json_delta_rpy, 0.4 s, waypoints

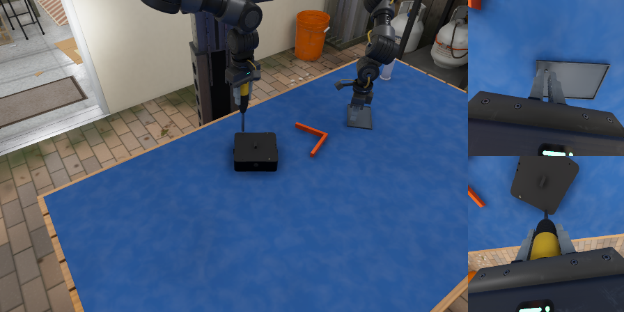R 427 -60 208, 0 0 -100, 34 -94 0, 36. L 466 388 39, 0 0 -100, -73 68 0, 10. Base. Camera 1326 -392 873, -68 22 -70, 33 94 -2

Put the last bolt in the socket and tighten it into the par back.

{"right": {"position": {"x": 1.1, "y": 0.1, "z": -6.9}, "grip": 0.00}, "left": {"position": {"x": -2.3, "y": -0.9, "z": -17.2}, "rotation": {"roll": 0.0, "pitch": 0.0, "yaw": -6.2}}}
